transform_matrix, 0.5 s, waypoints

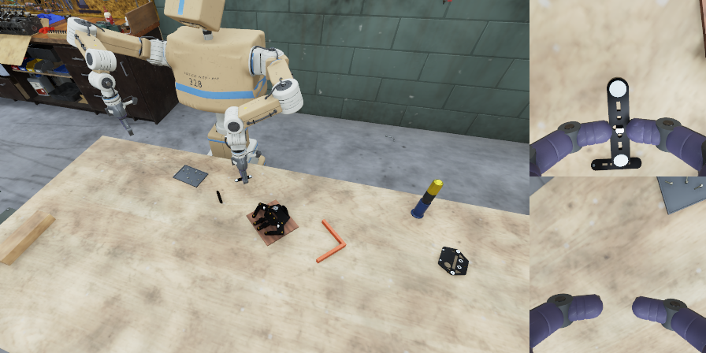R 382 -270 252, 0 0 -100, 58 81 0, 21, tips 0 -19 130, 0 19 131. L 381 239 90, -1 0 -100, 81 58 -1, 10, tips 0 14 130, 0 -12 130. Base. Camera 1062 582 916, -64 -23 -73, -29 96 -5
right matrix: -0.813 0.582 0.000 0.382 0.582 0.813 -0.001 -0.270 -0.001 0.000 -1.000 0.252; gripper: 0.021; thumb: 0.000 -0.019 0.130; index: 0.000 0.019 0.131
left matrix: -0.581 0.814 -0.006 0.381 0.814 0.581 -0.005 0.239 0.000 -0.008 -1.000 0.090; gripper: 0.010; thumb: 0.000 0.014 0.130; index: 0.000 -0.012 0.130
base: 0.000 0.000 0.000

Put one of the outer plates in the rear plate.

right matrix: -0.813 0.582 0.000 0.382 0.582 0.813 0.000 -0.269 0.000 0.000 -1.000 0.252; gripper: 0.022; thumb: 0.000 -0.020 0.130; index: 0.000 0.018 0.131
left matrix: -0.949 0.316 0.006 0.458 0.316 0.949 -0.003 0.307 -0.006 -0.001 -1.000 0.088; gripper: 0.000; thumb: 0.000 0.010 0.128; index: 0.000 -0.006 0.126
